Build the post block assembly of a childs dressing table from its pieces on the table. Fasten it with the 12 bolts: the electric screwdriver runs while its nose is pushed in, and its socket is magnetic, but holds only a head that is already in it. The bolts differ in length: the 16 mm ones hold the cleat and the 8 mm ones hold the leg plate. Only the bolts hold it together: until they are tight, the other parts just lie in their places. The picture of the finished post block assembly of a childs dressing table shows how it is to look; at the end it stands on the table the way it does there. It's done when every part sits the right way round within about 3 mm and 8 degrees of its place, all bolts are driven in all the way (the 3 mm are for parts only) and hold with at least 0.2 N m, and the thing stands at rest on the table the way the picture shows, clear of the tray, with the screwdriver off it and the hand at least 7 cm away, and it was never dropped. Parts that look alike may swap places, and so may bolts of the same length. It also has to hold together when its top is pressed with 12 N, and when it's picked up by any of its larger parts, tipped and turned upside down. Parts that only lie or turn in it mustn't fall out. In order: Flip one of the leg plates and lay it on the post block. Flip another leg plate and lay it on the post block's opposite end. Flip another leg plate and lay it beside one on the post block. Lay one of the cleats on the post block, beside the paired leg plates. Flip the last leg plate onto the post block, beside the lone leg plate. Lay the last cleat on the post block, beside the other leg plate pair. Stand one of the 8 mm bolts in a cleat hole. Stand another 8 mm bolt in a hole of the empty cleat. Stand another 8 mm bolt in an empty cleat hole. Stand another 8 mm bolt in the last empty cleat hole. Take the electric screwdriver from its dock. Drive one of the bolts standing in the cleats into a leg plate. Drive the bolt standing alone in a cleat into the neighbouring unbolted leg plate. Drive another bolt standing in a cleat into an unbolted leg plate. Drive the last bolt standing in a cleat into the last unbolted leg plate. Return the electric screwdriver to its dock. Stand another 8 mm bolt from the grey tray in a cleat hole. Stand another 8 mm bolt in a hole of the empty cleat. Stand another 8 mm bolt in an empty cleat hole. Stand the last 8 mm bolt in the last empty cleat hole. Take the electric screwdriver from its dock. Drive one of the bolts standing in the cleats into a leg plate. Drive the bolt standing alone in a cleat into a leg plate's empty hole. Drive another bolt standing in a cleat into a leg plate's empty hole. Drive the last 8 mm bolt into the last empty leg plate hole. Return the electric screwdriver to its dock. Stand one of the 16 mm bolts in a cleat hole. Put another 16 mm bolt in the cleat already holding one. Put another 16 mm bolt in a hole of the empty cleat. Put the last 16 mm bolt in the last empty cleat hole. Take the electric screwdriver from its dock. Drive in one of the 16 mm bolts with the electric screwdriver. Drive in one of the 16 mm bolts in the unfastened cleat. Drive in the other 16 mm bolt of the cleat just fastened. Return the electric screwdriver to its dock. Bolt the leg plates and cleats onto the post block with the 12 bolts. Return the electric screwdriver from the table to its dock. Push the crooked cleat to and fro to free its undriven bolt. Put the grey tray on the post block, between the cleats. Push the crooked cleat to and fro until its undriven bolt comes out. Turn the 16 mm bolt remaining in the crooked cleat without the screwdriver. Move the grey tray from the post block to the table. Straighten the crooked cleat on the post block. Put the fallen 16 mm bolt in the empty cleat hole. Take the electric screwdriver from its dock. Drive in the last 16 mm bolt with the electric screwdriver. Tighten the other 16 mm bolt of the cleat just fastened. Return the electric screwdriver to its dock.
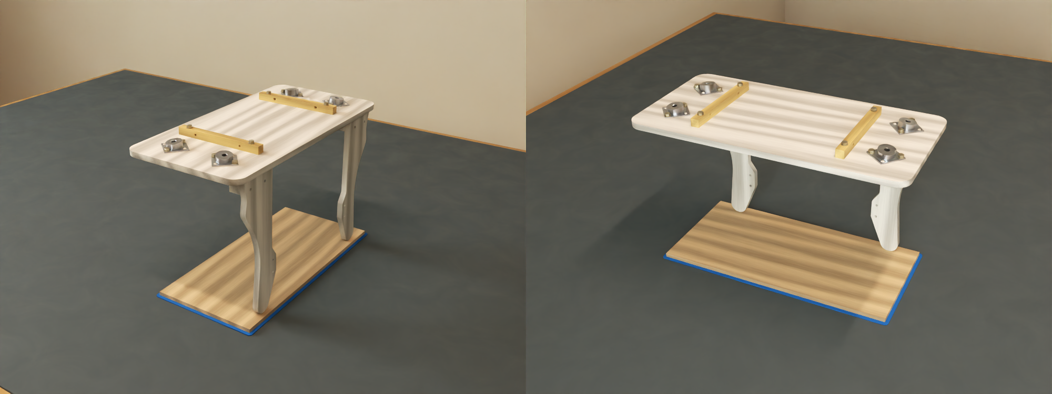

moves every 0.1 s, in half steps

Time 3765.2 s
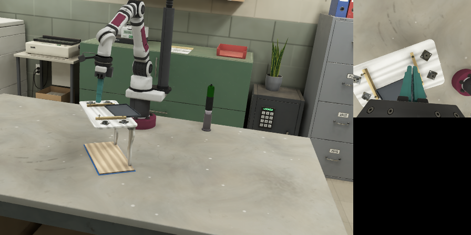C519 R432613616491600500492499600000

R518498427502450496500
R522498406501468494500
R522500402501472494500
R522500402501472494500
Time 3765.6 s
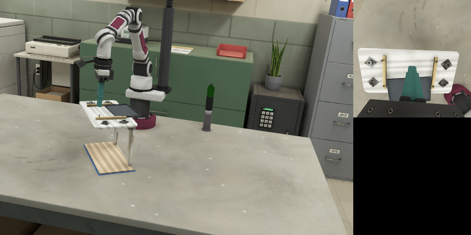C519 R436612599494600501462497593000

R523500401501472494500
R521500405498474494500
R519500411498476494500
R514500435498482497500
